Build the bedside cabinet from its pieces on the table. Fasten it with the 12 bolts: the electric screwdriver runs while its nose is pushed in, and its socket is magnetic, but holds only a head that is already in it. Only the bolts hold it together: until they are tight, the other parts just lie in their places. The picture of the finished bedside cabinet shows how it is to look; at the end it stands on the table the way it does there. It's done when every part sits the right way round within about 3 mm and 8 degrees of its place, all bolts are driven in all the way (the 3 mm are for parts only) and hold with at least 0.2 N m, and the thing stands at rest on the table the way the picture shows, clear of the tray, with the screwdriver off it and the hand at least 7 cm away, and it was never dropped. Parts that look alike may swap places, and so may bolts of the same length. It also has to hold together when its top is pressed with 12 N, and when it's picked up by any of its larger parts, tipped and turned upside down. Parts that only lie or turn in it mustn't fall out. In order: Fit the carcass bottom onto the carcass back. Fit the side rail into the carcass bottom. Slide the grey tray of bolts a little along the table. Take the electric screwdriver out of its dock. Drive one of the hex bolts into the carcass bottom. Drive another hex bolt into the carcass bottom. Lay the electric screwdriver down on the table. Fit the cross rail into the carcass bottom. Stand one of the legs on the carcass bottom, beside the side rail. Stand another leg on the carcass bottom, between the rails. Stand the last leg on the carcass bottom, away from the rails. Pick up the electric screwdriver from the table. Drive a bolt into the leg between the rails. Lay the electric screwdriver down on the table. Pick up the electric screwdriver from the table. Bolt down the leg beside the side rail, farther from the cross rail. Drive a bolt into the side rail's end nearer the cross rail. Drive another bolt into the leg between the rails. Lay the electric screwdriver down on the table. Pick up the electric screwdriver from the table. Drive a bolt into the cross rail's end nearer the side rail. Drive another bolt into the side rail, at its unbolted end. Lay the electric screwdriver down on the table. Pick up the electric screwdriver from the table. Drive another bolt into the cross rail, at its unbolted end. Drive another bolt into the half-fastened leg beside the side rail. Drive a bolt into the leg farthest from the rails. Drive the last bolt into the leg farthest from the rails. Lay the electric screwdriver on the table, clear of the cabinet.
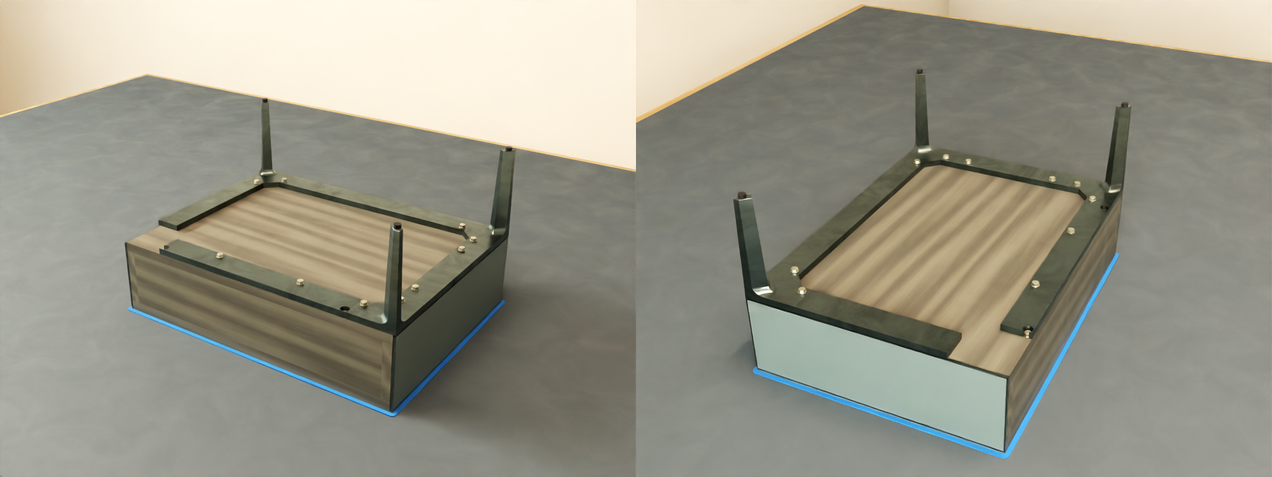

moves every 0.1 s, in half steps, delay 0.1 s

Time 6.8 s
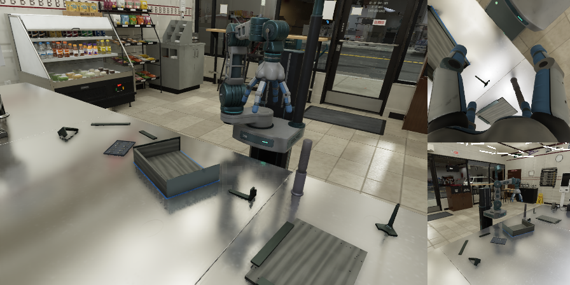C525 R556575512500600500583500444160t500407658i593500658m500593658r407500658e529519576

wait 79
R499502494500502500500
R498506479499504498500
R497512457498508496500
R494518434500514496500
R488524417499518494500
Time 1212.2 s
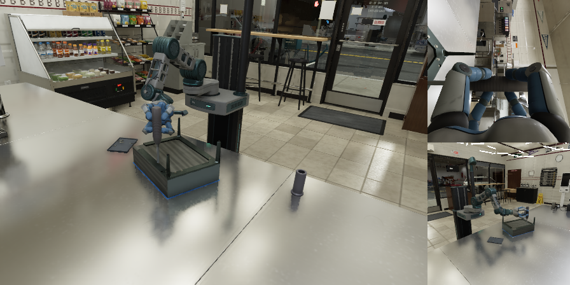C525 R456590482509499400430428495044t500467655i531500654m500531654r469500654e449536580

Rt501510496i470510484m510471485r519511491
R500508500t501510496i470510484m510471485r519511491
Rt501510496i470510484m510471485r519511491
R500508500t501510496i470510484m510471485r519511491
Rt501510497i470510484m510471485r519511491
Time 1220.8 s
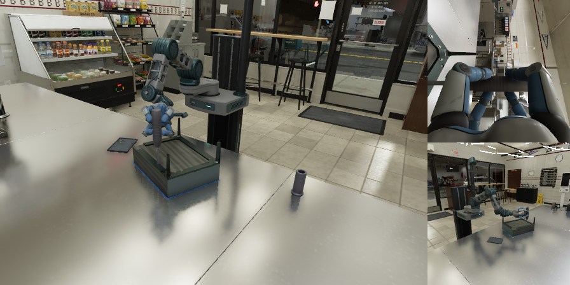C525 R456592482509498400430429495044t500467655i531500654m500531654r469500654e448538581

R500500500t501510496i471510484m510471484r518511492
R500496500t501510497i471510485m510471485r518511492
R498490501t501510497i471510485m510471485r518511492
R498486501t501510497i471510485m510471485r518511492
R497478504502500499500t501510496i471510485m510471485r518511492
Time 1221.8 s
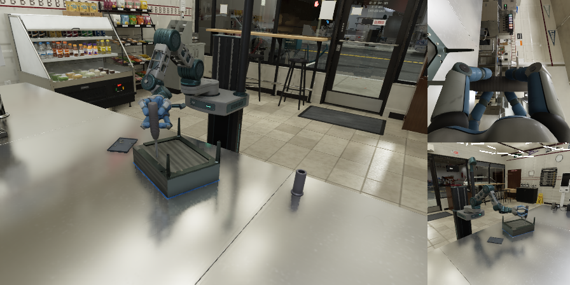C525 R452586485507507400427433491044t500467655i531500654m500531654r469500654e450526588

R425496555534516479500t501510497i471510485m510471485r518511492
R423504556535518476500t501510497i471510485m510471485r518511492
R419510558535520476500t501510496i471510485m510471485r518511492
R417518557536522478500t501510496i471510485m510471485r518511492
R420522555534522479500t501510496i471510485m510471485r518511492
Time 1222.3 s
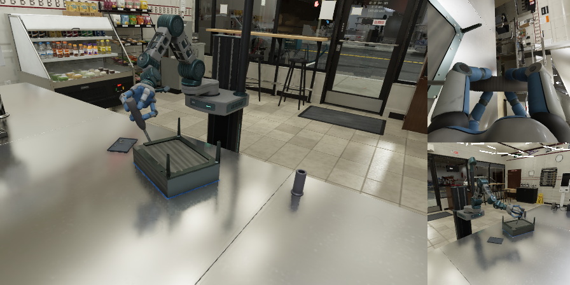C525 R429587502496538408412456486044t500467655i531500654m500531654r469500654e452511606

R419524553532524480500t501510496i471510484m510471484r518511492
R415530553533526481500t501510496i471510484m510471484r518511492
R417534553531526482500t501510496i471510485m510471485r518511492
R420538555530526483500t501510496i471510485m510471485r518511492
R422540554529526486500t501510496i471510484m510471484r518511492
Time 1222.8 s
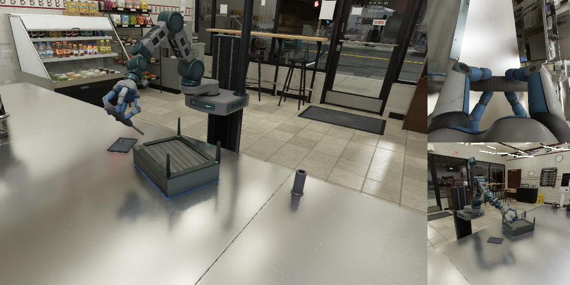C525 R407597517486565425403476497044t500467655i531500654m500531654r469500654e449510611

R424542553527528487500t501510496i471510484m510471484r518511492
R427546552525528488500t501510496i471510484m510471484r518511492
R431552550526528489500t501510497i471510485m510471485r518511492
R434558551525528492500t501510497i471510485m510471485r518511492
R437560549523528493500t501510496i471510484m510471484r518511492
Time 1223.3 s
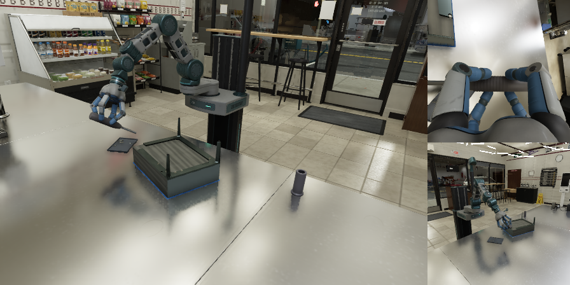C525 R387610532479583448402487518044t500467655i531500654m500531654r469500654e441515608

R443560546521526494500t501510496i471510485m510471485r518511492
R447558542520524495500t501510496i471510485m510471485r518511492
R455554536518522496500t501510496i471510485m510471485r518511492
R463546525514516497500t501510496i471510484m510471484r518511492
R474534515508510498500t501510496i471510484m510471484r518511492
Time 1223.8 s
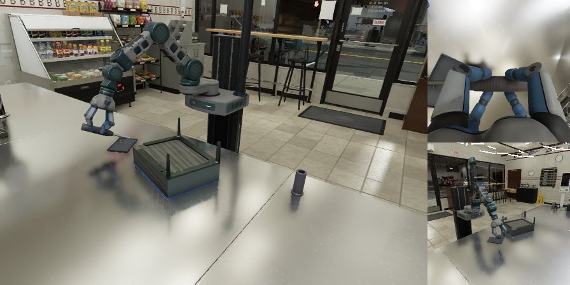C525 R374625544475591467407488535044t500467655i531500654m500531654r469500654e434523604

R485522510t501510496i471510485m510471485r518511492
R494510505501502502500t501510496i471510485m510471485r518511492
Rt501510496i471510484m510471484r518511492
Rt501510496i471510484m510471484r518511492
R500498500t501510496i471510484m510471484r518511492
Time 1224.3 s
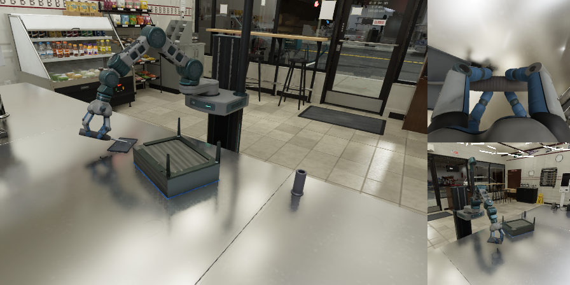C525 R370631546474592472409486539044t500467655i531500654m500531654r469500654e431527602

Rt501510496i471510485m510471485r518511492
Rt501510496i471510484m510471484r518511492
Rt501510496i471510484m510471484r518511492
Rt501510496i471510484m510471484r518511492
Rt501510496i471510484m510471484r518511492
R501498502501500497500t501510496i471510484m510471484r518511492
Rt501510496i471510484m510471484r518511492
Rt501510496i471510484m510471484r518511492
R500498500t501510496i471510484m510471484r518511492
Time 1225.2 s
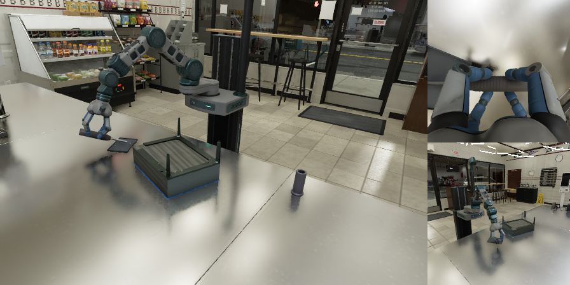C525 R370631546475593472409487539044t500467655i531500654m500531654r469500654e431527602

Rt501510496i471510484m510471484r518511492
Rt501510496i471510484m510471484r518511492
R504498504499502503500t501510496i471510484m510471484r518511492
R521496516496508506500t501510496i471510484m510471484r518511492
R537498524496512509500t501510496i471510484m510471484r518511492
R528504520t501510496i471510484m510471484r518511492
R508512512501504502500t501510496i471510484m510471484r518511492
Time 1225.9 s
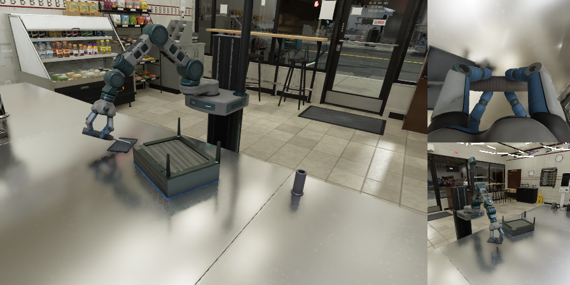C525 R375631549469591472412484545044t500467655i531500654m500531654r469500654e435523602

R492510520502512499500t501510496i471510484m510471484r518511492
R490502529500522500500t501510496i471510484m510471484r518511492
R490496534500526500500t501510496i471510484m510471484r518511492
R492496533500524500500t501510496i471510484m510471484r518511492
R495498534501524502500t501510496i471510484m510471484r518511492
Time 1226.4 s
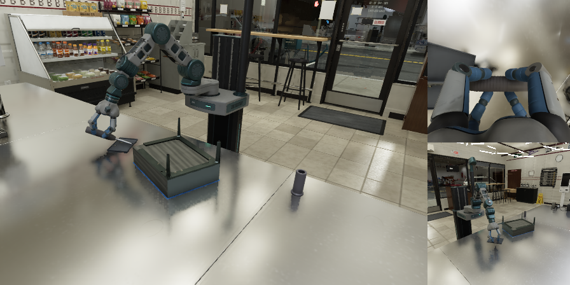C525 R373633555465591476419484556044t500467655i531500654m500531654r469500654e436523603

R497498535501526502500t501510496i471510484m510471484r518511492
R497498535500526500500t501510496i471510484m510471484r518511492
R495498534500522500500t501510496i471510484m510471484r518511492
R498498523502514499500t501510496i471510484m510471484r518511492
R501498511t501510496i471510484m510471484r518511492
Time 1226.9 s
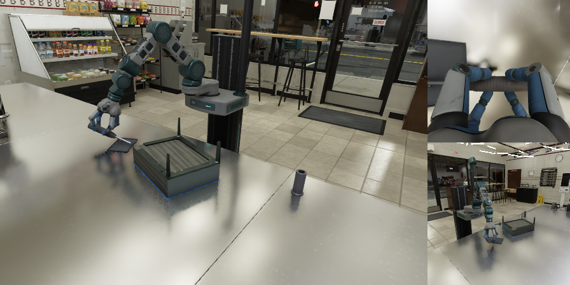C525 R372633565461591485434483573044t500467654i531500654m500531654r469500654e438521604

Rt501510496i471510484m510471484r518511492
Rt501510496i471510484m510471484r518511492
R500496500t501510496i471510484m510471484r518511492
R499492498t501510496i471510484m510471484r518511492
R493486499499500498500t501510497i471510485m510471484r518511492
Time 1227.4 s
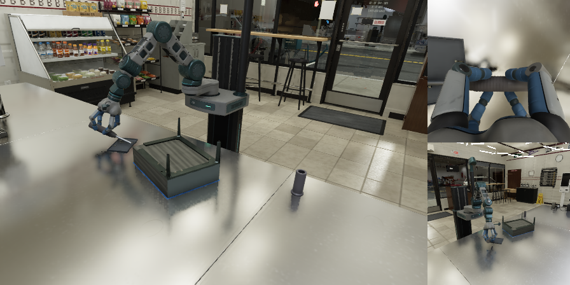C525 R372633566460591487435483574044t500467654i531500654m500531654r469500654e438521604

R484486504498500496500t501510497i471510485m510471484r518511492
R471496514499500494500t501510496i471510484m510471484r518511492
R466506521500500491500t501510496i471510484m510471484r518511492
R476506514t501510496i471510484m510471484r518511492
R492500506t501510496i471510485m510471484r518511492
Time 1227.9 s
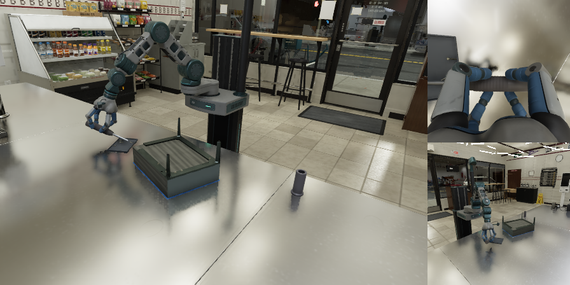C525 R367632568464592486435486574044t500467655i531500654m500531654r469500654e434522606

Rt501510496i471510485m510471484r518511492
Rt501510496i471510484m510471484r518511492
Rt501510496i471510484m510471484r518511492
Rt501510496i471510484m510471484r518511492
Rt501510496i471510484m510471484r518511492
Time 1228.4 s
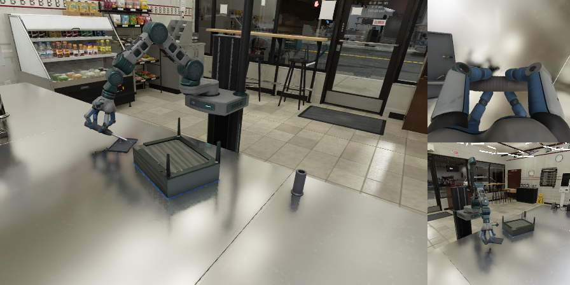C525 R366632569465593486435487574044t500467655i531500654m500531654r469500654e433522607

R500496500t501510496i471510485m510471484r518511492
R497494499t501510496i471510485m510471484r518511492
R496494500t501510496i471510484m510471484r518511492
R495494503t501510496i471510484m510471484r518511492
R495494503t501510496i471510484m510471484r518511492
Rt501510496i471510484m510471484r518511492
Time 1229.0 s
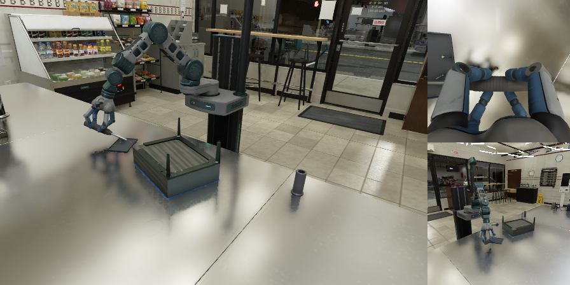C525 R365631569465593486435487574044t500467655i531500654m500531654r469500654e432522607

R500498500t501510496i471510484m510471484r518511492
Rt501510496i471510484m510471484r518511492
Rt501510496i471510485m510471484r518511492
Rt501510496i471510485m510471484r518511492
Rt501510496i471510484m510471484r518511492
Rt501510496i471510484m510471484r518511492
Rt501510496i471510484m510471484r518511492
Rt501510496i471510484m510471484r518511492
Rt501510496i471510484m510471484r518511492
Rt501510496i471510484m510471484r518511492
Rt501510496i471510484m510471484r518511492
Rt501510496i471510484m510471484r518511492
Rt501510496i471510485m510471484r518511492
Rt501510496i471510485m510471484r518511492
R504500500t501510496i471510484m510471484r518511492
R515504499t501510496i471510484m510471484r518511492
R521506498500502500500t501510496i471510484m510471484r518511492
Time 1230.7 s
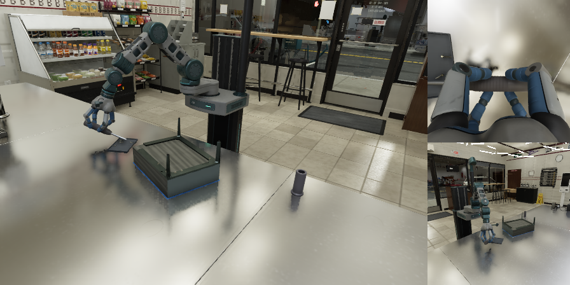C525 R365632569465593486435487574044t500467655i531500654m500531654r469500654e432522607

R517504498t501510496i471510485m510471484r518511492
R507500501t501510496i471510485m510471484r518511492
Rt501510496i471510484m510471484r518511492
Rt501510496i471510484m510471484r518511492
Rt501510496i471510484m510471484r518511492
Rt501510496i471510485m510471484r518511492
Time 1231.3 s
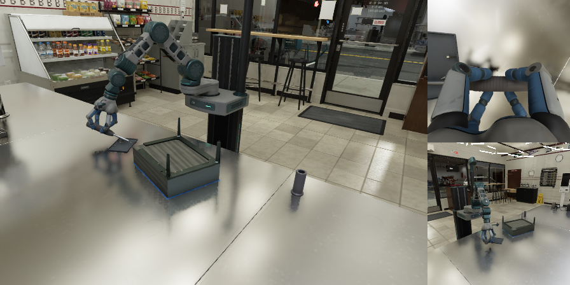C525 R368633569465593486435486575044t500467655i531500654m500531654r469500654e434522607

Rt501510496i471510485m510471484r518511492
Rt501510496i471510484m510471484r518511492
Rt501510496i471510484m510471484r518511492
R500500500t501510496i471510484m510471484r518511492
R500506500t501510496i471510485m510471484r518511492
R501512502t501510496i471510485m510471484r518511492
Rt501510496i471510485m510471484r518511492
R503502501t501510496i471510484m510471484r518511492
Rt501510496i471510484m510471484r518511492
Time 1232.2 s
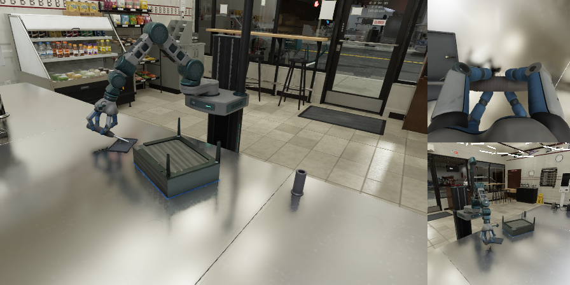C525 R368635569465593486435486575044t500467655i531500654m500531654r469500654e433523606

Rt501510496i471510484m510471484r518511492
Rt501510497i471510485m510471484r518511492
Rt501510497i471510485m510471484r518511492
Rt501510497i471510485m510471484r518511492
Rt501510496i471510485m510471484r518511492
Rt501510496i471510484m510471484r518511492
Rt501510496i471510484m510471484r518511492
Rt501510496i471510484m510471484r518511492
R500498500499500503500t501510496i471510485m510471484r518511492
Rt501510496i471510484m510471484r518511492
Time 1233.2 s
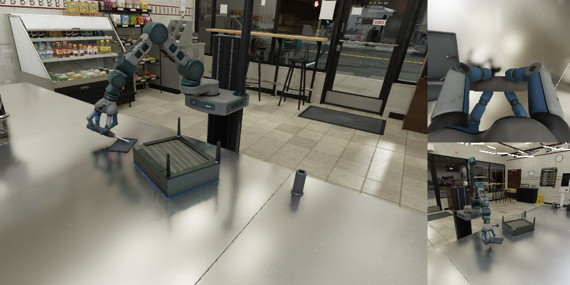C525 R368635569465593486435487575044t500467655i531500654m500531654r469500654e433523606

Rt501510496i471510484m510471484r518511492
Rt501510497i471510485m510471484r518511492
Rt501510497i471510485m510471484r518511492
Rt501510497i471510485m510471484r518511493
Rt501510496i471510484m510471484r518511492
R504498503t501510496i471510484m510471484r518511492
R505500502t501510496i471510484m510471484r518511492
R507500501t501510497i471510485m510471484r518511493
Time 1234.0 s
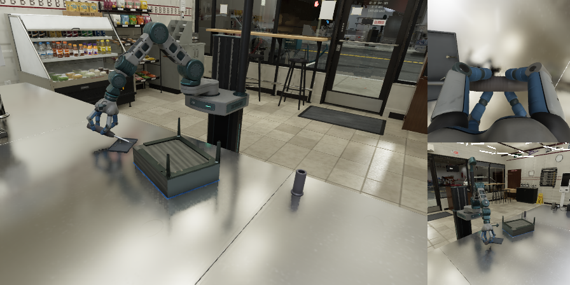C525 R369635569464592486435487575044t500467655i531500654m500531654r469500654e434522606

R506500499t501510497i471510485m510471484r518511493
R506498499t501510497i471510485m510471484r518511493
R506496499501502502500t501510496i471510484m510471484r518511492
Rt501510496i471510484m510471484r518511492
Rt501510496i471510484m510471484r518511492
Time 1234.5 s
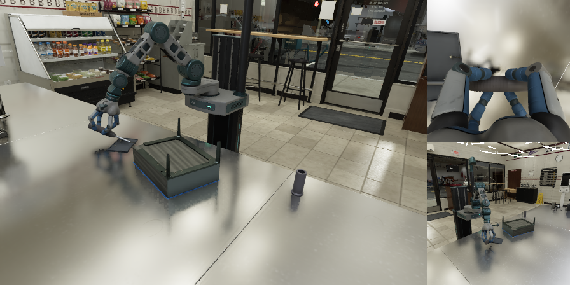C525 R370634569464592486436486576044t500467655i531500654m500531654r469500654e434522606

Rt501510496i471510484m510471484r518511492
Rt501510496i471510484m510471484r518511492
Rt501510496i471510484m510471484r518511492
Rt501510497i471510485m510471484r518511492
Rt501510497i471510485m510471484r518511492
Rt501510497i471510485m510471484r518511492
Rt501510496i471510484m510471484r518511492
Rt501510496i471510484m510471484r518511492
Rt501510496i471510484m510471484r518511492
Rt501510497i471510485m510471484r518511493
Rt501510497i471510485m510471484r518511493
Rt501510496i471510484m510471484r518511492
Rt501510496i471510484m510471484r518511492
R502500499505502502500t501510496i471510484m510471484r518511492
R502498499512504501500t501510496i471510484m510471484r518511492
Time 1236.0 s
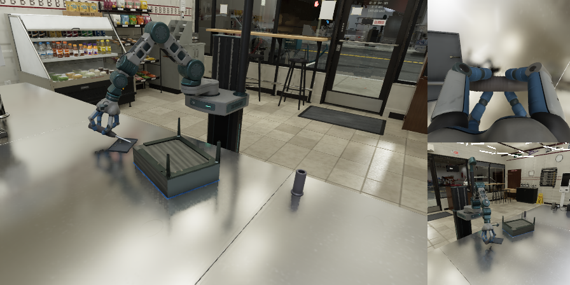C525 R370634569464592487436486576044t500467655i531500654m500531654r469500654e435522606

R501498497516504501500t501510497i471510485m510471484r518511493
R499498498518506500500t501510497i471510485m510471484r518511492
R499498498515506499500t501510496i471510484m510471484r518511492
R501498497515506499500t501510496i471510484m510471484r517511492
R502498499512504501500t501510496i471510484m510471484r517511492
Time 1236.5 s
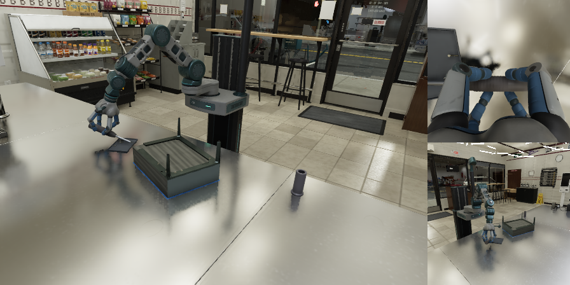C525 R370634569465594500439477576045t500467655i531500654m500531654r469500654e436525600

Rt501510497i471510485m510471484r518511493
Rt501510497i471510485m510471484r518511493
Rt501510497i471510485m510471484r517511493
Rt501510496i471510484m510471484r518511492
Rt501510496i471510484m510471484r518511492
Rt501510496i471510484m510471484r518511492
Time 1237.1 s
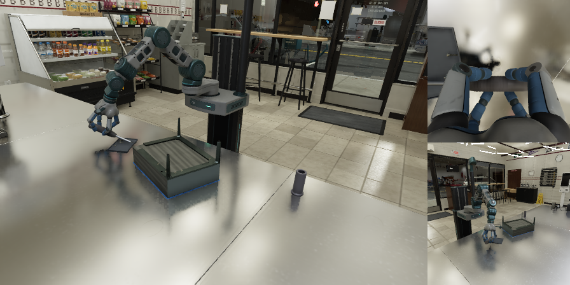C525 R370634569465594506440473576044t500467655i531500654m500531654r469500654e437527598

Rt501510496i471510484m510471484r518511492
Rt501510496i471510484m510471484r518511492
Rt501510497i471510485m510471484r518511492
Rt501510497i471510485m510471484r518511492
Rt501510497i471510485m510471484r518511492
Rt501510496i471510484m510471484r518511492
R502500499494498501500t501510496i471510484m510471484r518511492
R502500499487496502500t501510496i471510484m510471484r518511492
R501498502481494503500t501510497i471510485m510470484r518511493
R501498502479492504500t501510497i471510485m510470484r518511493
